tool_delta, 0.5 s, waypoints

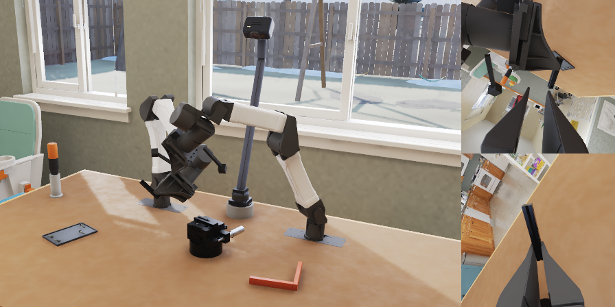R -221 549 1438, -47 41 -78, -52 59 62, 10. L -153 467 1420, -65 63 43, -33 29 -90, 24. Camera 728, 1 28 96, 100 -2 0

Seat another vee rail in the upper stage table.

R483478463516500493490 L495506521507498503500
